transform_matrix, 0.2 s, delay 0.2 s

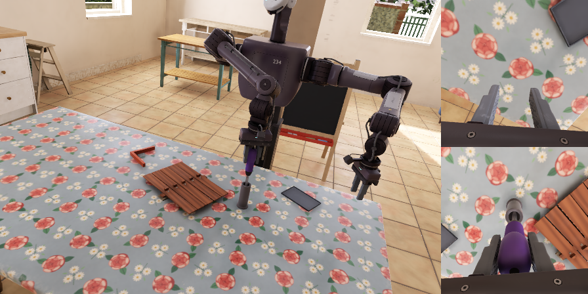R 504 77 219, 0 0 -100, 47 -88 0, 35. L 404 481 156, 0 0 -100, -91 -42 0, 40. Base. Camera 1495 277 781, -84 -28 -46, -37 92 12
right matrix: 0.883 0.469 -0.001 0.504 0.469 -0.883 -0.003 0.077 -0.002 0.002 -1.000 0.219; gripper: 0.035
left matrix: 0.423 -0.906 -0.005 0.404 -0.906 -0.423 0.003 0.481 -0.005 0.003 -1.000 0.156; gripper: 0.040
base: 0.000 0.000 0.000

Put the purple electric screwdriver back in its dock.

right matrix: 0.883 0.469 0.002 0.503 0.469 -0.883 -0.002 0.077 0.000 0.002 -1.000 0.172; gripper: 0.000
left matrix: 0.423 -0.906 -0.003 0.404 -0.906 -0.423 0.004 0.481 -0.005 0.001 -1.000 0.156
base: 0.000 0.000 0.001
